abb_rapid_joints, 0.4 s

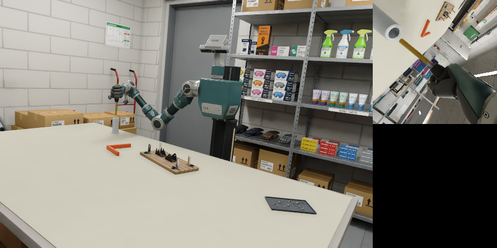R joints -1 40 72 97 97 -93 -140, 375 -578 246, 96 -28 -8, 26 95 -15, 0, tips 35 64 103, 20 37 68, 6 36 68, -9 32 64, -22 31 62. Torso joints 589. Base. Camera 1478 867 420, -79 -59 -18, -61 79 9
MoveAbsJ [-0.7,40.2,72.3,97.3,97.5,-92.7,-139.6], vmax, fine, tool0;
g_MoveTo 0.0;
Set_thumb [35.1,63.5,102.9];
Set_index [20.1,37.5,67.9];
Set_middle [5.5,36.4,68.1];
Set_ring [-9.4,32.4,64.4];
Set_little [-21.7,30.6,62.3];
Set_torso [589.4];
Set_base [0.0,0.0,0.0];

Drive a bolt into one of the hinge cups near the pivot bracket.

MoveAbsJ [-0.4,41.1,72.3,97.8,97.4,-92.3,-137.6], vmax, fine, tool0;
Set_thumb [34.4,65.4,101.7];
Set_index [20.1,47.5,57.9];
Set_middle [4.9,43.3,58.0];
Set_ring [-10.4,42.4,49.3];
Set_little [-21.6,38.6,46.4];
